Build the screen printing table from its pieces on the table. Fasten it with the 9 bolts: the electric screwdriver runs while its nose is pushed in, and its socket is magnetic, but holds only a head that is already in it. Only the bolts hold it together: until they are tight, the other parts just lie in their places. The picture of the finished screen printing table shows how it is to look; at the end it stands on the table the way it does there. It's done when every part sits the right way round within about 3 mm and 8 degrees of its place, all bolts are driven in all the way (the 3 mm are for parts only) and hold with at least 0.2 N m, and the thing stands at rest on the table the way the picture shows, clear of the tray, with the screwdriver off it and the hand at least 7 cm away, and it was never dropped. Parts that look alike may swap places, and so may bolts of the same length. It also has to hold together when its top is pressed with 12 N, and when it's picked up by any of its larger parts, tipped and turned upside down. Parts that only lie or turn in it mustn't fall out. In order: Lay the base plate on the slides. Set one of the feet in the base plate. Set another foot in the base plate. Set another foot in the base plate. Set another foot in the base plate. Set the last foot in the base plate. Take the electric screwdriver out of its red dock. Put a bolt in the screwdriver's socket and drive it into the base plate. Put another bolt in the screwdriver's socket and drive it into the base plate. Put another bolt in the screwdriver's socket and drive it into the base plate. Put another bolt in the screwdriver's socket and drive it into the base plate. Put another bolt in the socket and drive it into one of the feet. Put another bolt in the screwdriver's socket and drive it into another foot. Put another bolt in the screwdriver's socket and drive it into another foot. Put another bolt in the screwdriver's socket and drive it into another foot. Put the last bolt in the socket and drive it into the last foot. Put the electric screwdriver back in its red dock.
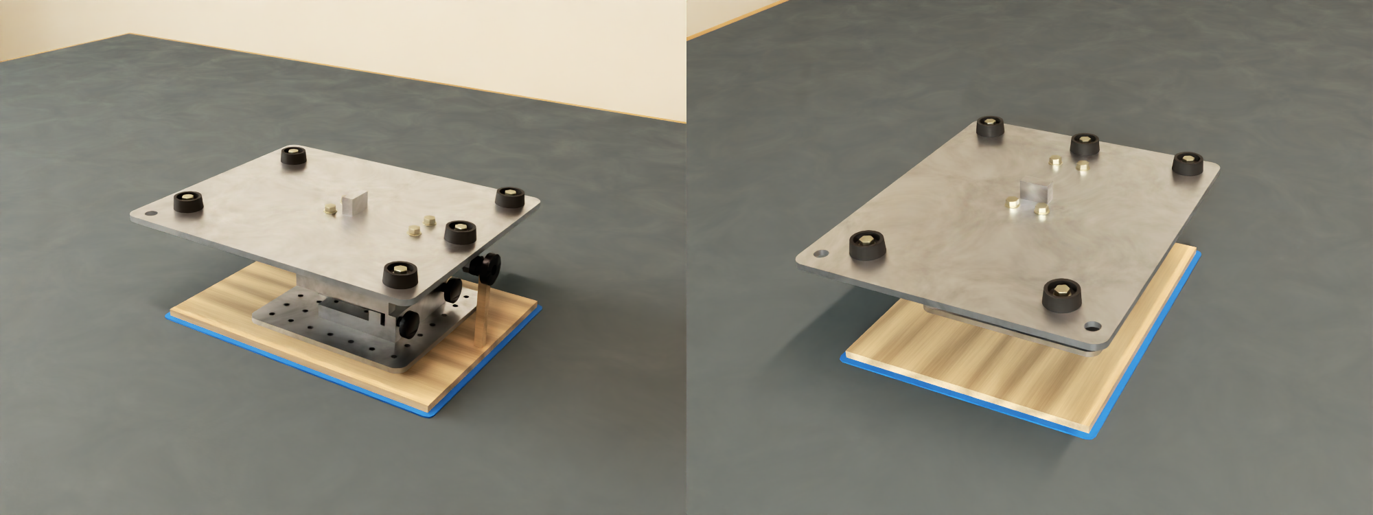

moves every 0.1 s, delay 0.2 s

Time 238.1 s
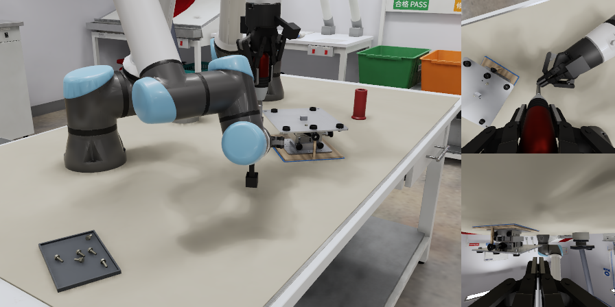C520 R516593513515529595401500516003 L517556515500600503426502433038

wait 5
L500500500500498500500
L500500500500495500500
R500499500 L500501500500491500500
L500500500500487500500
L500500500500483500500
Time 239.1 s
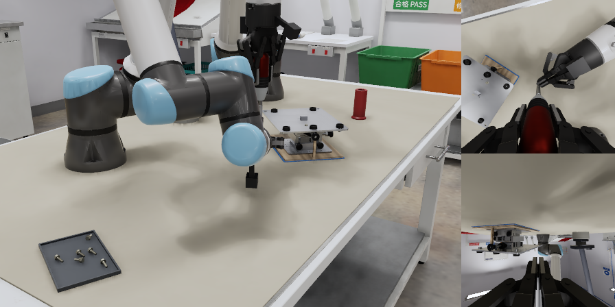C520 R516593513515528595401500516003 L517557515500600503430502429038

L500500500500481500500
L501501500500480500500
L501500501500480500500
L500500501500480500500
L500500500500480500500
